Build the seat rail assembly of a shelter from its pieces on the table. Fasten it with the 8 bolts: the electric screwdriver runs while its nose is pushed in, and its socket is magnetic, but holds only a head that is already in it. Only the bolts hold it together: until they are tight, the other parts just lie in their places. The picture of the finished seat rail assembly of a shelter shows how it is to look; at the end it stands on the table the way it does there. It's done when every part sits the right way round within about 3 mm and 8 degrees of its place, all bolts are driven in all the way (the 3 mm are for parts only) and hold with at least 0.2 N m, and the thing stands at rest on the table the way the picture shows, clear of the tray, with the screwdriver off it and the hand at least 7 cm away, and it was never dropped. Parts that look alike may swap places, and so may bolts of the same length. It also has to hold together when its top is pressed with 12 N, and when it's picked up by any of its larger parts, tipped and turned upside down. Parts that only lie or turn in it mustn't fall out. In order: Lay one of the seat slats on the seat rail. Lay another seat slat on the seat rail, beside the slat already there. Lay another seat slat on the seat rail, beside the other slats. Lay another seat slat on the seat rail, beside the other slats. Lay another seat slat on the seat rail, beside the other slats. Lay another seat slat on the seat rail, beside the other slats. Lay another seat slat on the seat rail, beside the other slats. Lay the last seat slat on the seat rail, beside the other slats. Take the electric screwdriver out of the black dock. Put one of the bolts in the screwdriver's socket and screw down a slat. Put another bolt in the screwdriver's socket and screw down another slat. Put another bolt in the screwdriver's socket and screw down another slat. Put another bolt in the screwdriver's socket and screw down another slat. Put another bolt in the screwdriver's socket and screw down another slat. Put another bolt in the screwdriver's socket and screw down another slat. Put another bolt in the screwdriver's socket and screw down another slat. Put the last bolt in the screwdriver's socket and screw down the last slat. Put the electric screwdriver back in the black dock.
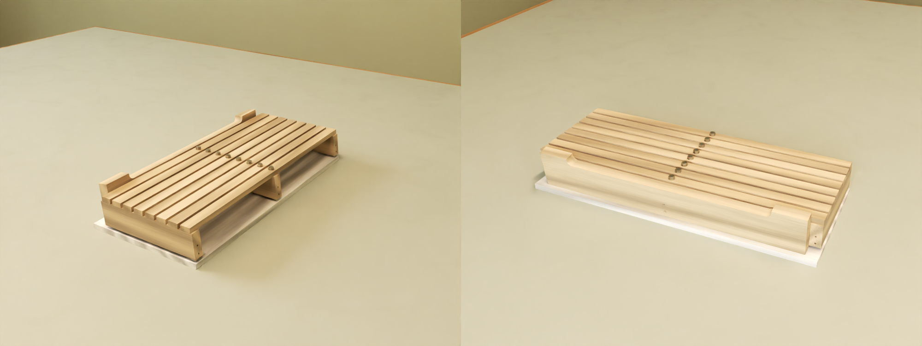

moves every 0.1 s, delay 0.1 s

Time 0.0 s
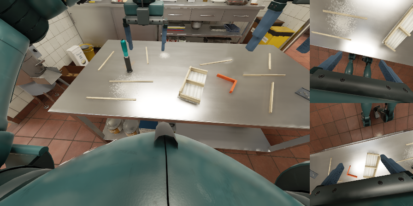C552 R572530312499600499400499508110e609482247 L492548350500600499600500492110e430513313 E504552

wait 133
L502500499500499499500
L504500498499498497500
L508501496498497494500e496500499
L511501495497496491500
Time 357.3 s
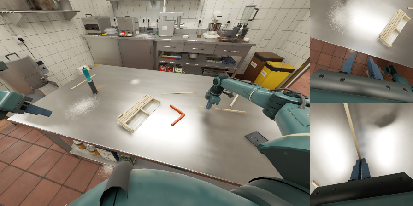C542 R593629378501600499481500402004e602557306 L400569312507591541599500483040e365529221 E485542

R478475495497504504500
R467478493496507505500
R458482491495508506500
R452485490494509507500 L502500500
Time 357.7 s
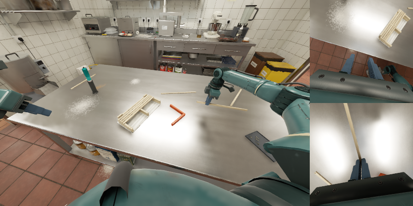C542 R584617376496600496475495403004e604552305 L400569312507591541599500483040e365529221 E485542

R450486490493509508500 L507501500500499498500
R450485490492509508500 L516501501500497495500
R451485490492509507500e488498509 L528501502500495492500
R451485489492510507500 L539501502499493490500
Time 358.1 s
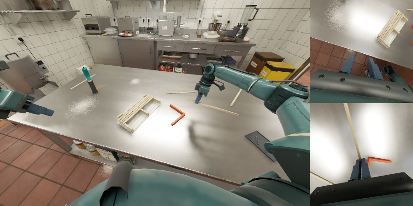C542 R564611372484598488464483408004e600552308 L403569312510591541599496485040e366529222 E485542

R451485488492509507500 L547502501499492488500
R451485488492509506500 L551502500499491486500e503490518
R451483488492509506500 L552502500498491485500
R451483488491509506500 L551501501498491486500
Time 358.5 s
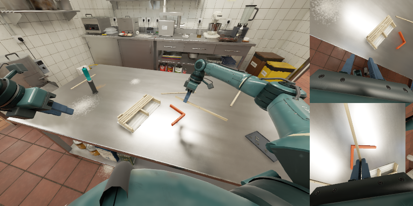C542 R543605367473594480454469417004e595552312 L422570312520589542598480497040e367526229 E485542

R451484488491508506500 L551501502498491486500
R450484488491508506500 L552499503497491485500e510490529
R450485488491509506500 L553499503496492485500
R451486489490509506500 L553499503496492485500
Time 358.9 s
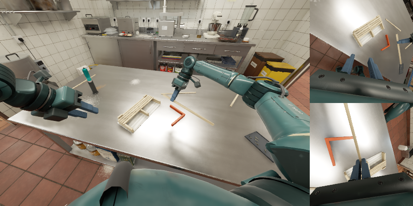C542 R522598362462588472447455428004e587553316 L444571313532585542591460511040e370523240 E485542

R452486490490508505500e477500510 L552500502496492485500
R453485490490507505500 L551500502496492486500e518493532
R453483489490508505500 L551500502495492486500
R455483489490508505500 L551501503495492486500
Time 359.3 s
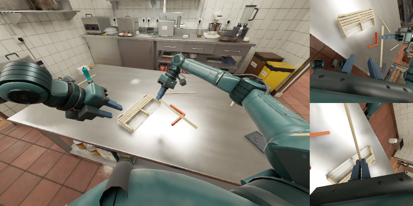C542 R501591358452580465443441442004e577553320 L467570314545579541579443524040e377520255 E485542

R459486490491506504500 L550503504494493486500
R466489493493505503500 L546504505495494487500e525504531
R476492495495504502500 L539507506496495490500
R486495497497502502500 L530509506497496494500
